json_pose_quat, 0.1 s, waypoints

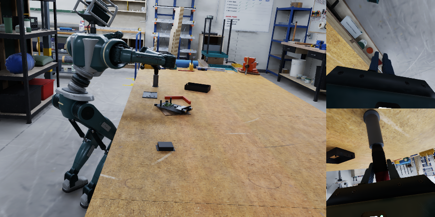R 512 -107 144, 78 13 -61, -17 99 0, 35. L 440 270 143, 0 0 -100, 0 100 0, 12. Base. Camera -1043 -1653 511, 70 65 -30, 70 -71 6
{"right": {"position": [0.512, -0.107, 0.144], "rotation": [0.442, -0.077, 0.893, 0.037], "gripper": 0.035}, "left": {"position": [0.440, 0.270, 0.143], "rotation": [0.000, -0.001, 1.000, 0.000], "gripper": 0.012}, "base": [0.000, 0.000, 0.000]}

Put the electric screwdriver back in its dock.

{"right": {"rotation": [0.443, -0.081, 0.892, 0.038], "gripper": 0.065}, "left": {"position": [0.440, 0.269, 0.143], "rotation": [0.000, 0.000, 1.000, 0.002]}}
